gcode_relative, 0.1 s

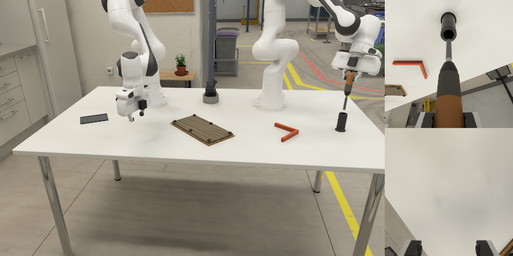R 570 -290 890, 0 0 -100, -93 38 0, 60. L 363 670 1024, 37 -30 -88, 64 77 0, 30. Camera 1842 160 1439, -90 -14 -42, -14 99 -3

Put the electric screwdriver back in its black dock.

T1 G91 G1 X0.0 Y-0.1 Z0.0
T2 G91 G1 X0.1 Y-0.1 Z-0.4 A0.0 B0.0 C0.0 S0.0
